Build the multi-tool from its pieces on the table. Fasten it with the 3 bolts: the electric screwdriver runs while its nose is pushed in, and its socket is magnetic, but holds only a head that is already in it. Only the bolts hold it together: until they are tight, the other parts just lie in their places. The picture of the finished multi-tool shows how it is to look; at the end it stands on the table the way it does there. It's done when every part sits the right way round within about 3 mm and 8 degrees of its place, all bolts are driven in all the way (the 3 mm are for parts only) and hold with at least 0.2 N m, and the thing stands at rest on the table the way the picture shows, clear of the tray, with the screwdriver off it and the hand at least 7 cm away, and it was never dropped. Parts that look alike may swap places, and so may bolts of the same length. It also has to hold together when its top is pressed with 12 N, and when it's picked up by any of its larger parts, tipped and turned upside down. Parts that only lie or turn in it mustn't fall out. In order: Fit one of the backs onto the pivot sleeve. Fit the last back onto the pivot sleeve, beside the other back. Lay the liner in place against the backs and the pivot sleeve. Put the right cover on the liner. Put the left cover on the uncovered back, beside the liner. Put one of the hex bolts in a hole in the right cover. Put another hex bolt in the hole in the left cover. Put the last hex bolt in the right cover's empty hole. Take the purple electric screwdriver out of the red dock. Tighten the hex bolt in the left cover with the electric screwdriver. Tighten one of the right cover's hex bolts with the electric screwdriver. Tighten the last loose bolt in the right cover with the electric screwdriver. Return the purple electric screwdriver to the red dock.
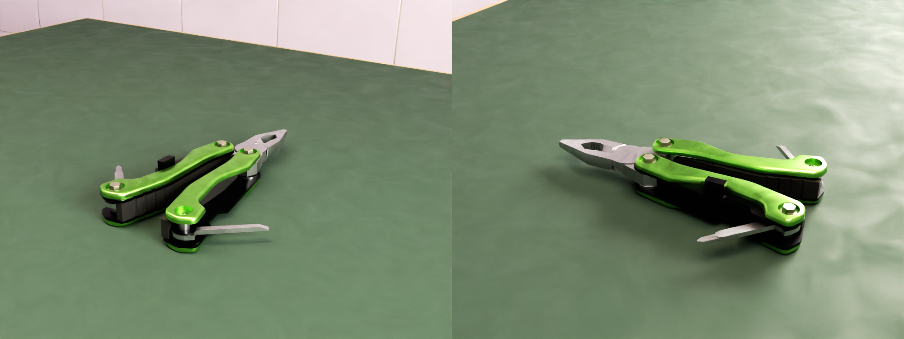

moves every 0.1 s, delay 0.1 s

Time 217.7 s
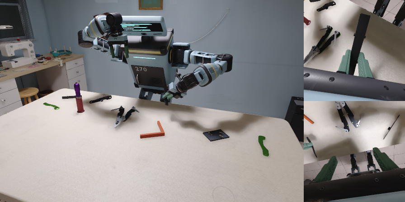C524 R455567552516598508409511541081e390544592 L516620534439561550579553531018e608572551

R521543474514511480482 L448492511502506517500
R523542479514510482500e505539487 L449490510501505518500
R524543486512508485500 L450490510500504518500e472518483
R525543496507505491500 L450490509500504517500
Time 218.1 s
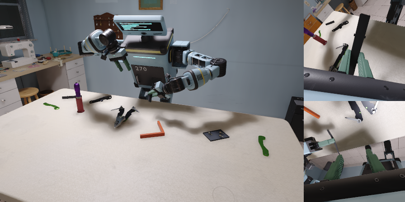C524 R464587542544587523422524558055e392561586 L494617539430543558566571527018e597580543

R524539504 L452489507500503517500
R516533507 L465496506501502512500
R511519506 L477497503500501508500e483509494
R505508503 L489498500500500504500
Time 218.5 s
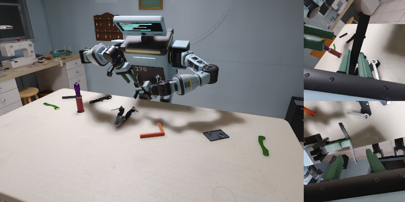C524 R472601543549583525425526561055e393569585 L476613542426527561551583524018e586586539

L497500500
R500500500
hold
hold
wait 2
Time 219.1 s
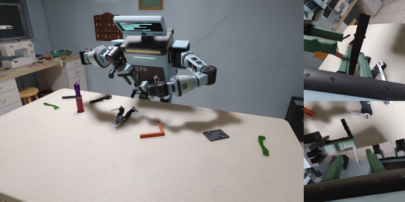C524 R473603544549583525425526561055e393569585 L474613542425526561549584524018e585586539

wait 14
R500501501500500500490
R503505502
R506509504500500500476
R508514505
R509516505500500500490
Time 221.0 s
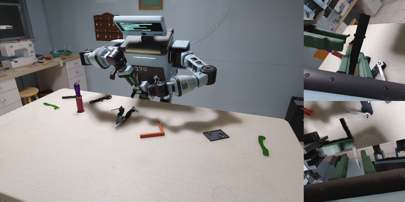C524 R475606545549583525425526561031e393571584 L474613542425526561549584524018e585586539

R508516505
R507512505499501500500
R504506503
R501502501500500500500
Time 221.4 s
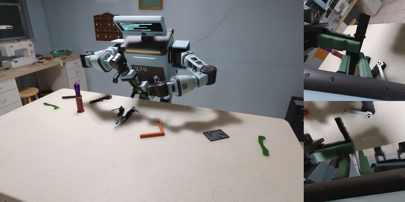C524 R478611547550584523426527562022e393574584 L474613542425526561549584524018e585586539

hold
R500500500500500500478
hold
hold
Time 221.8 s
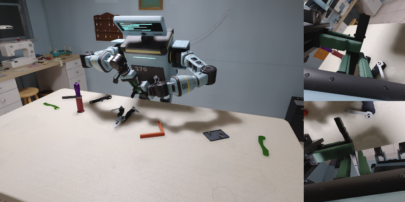C524 R478612547550584524426527561008e393574584 L474613542425526561549584524018e585586539

hold
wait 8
L500500500500500500516
hold
hold
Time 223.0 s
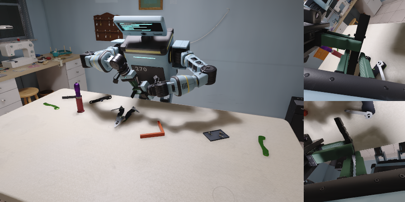C524 R478612547549584524426526561008e393574584 L474613542425526561549584524035e585586539

hold
L502499499500500500508
L505498496
L510496491500500500520
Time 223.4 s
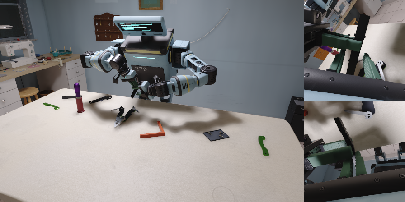C524 R478612547549584524426526561008e393574584 L475613541425526561549584524042e586586539

L517494486
L521493484500500500514
L517494487
L510496492
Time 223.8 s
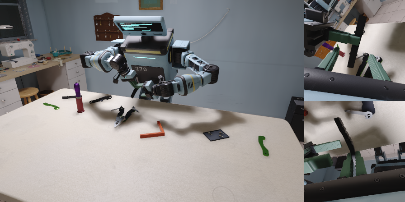C524 R478612547549584524426526561008e393574584 L483610535425526561549584524070e590585540

hold
L501500499
L500500500
hold
hold
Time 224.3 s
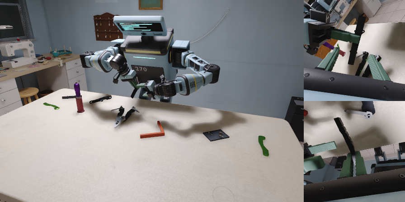C524 R478612547549584524426526561008e393574584 L483610534425526561549584524070e590585540

hold
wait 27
R499500500501501501500 L500502498500500499509
R497501499502505503500 L499507493499498496500
R495502498504510505500 L497514485498495490523e494490496
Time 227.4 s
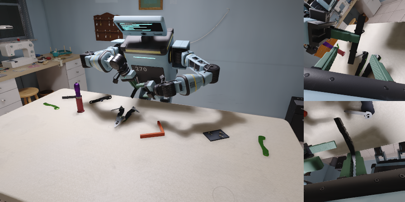C524 R478612547549584524427524564008e393573584 L483611533425528560551583524079e590584540

R491504497507517508500 L496524476497492483500
R487506495509522511500 L496529471496490480517
R485507495510525512500 L497524476496491484500
R485506495510526512500 L499514484497494490500
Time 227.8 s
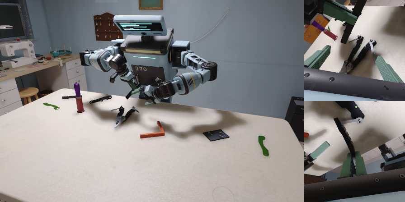C524 R473614545543588521448505585007e392570585 L482621523428549549567569528110e584579537

R485506495509527512500 L500507493
R485507495508527511500
R485506495508528511500e497487503
R485506495507528511500
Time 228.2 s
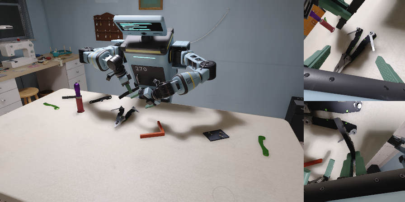C524 R466617544535592517487487598007e391565586 L482623521429553547568567528110e584579537

R485506495507528511500 L500500500
R485508496506528511500
R485506495505529510500
R486506495505529510500
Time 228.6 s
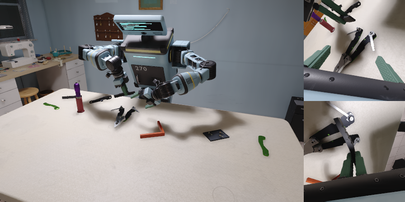C524 R460620542527596512532479592007e390561587 L482623521429553547568567528110e584578537

R486507495504529510500e501488501
R486506495503529509500
R486506495503529508500
R485506495503530508500
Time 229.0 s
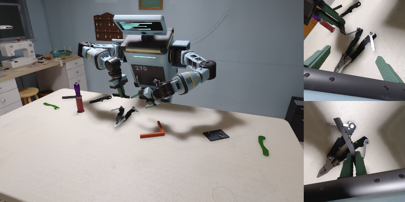C524 R454623540518598508571481568007e390557588 L482623521429553547568567528110e583578537

R485506495502530509500
R486506495501530509500e503489501
R488506496500529508500
R489507496500530507500
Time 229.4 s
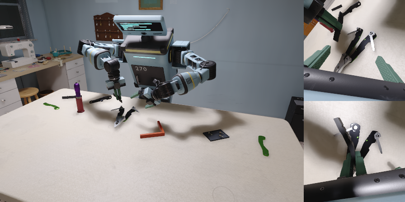C524 R448627538509600504595490530007e391554588 L482624521429553547569567529110e584579537

R489506496499530507500
R489510496498527506500
R490514497498520504500
R491518497499512502500
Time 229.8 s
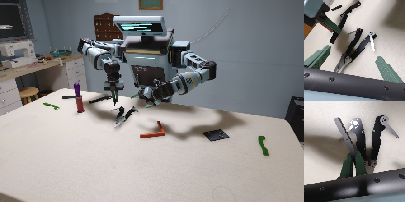C524 R444631536501600500600499491008e391552588 L482623521429553547568567528110e584579537

R494520498500505501500e502506497
R497517499
R499509500
hold
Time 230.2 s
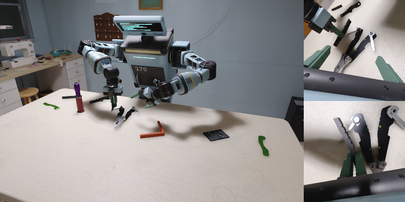C524 R442638535500600500599500487008e392555587 L482623521429553547568567528110e584579537

R500499500
hold
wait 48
R504502500
R510504500
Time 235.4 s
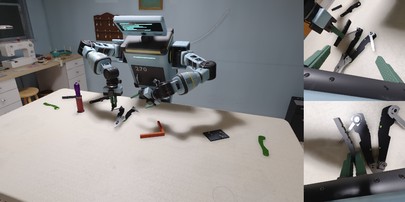C524 R442638535500600500599500487008e392555587 L481623521429553547568567528110e584579537

R516506499500501500500
R521508498500501501500
R522510498
R519511499
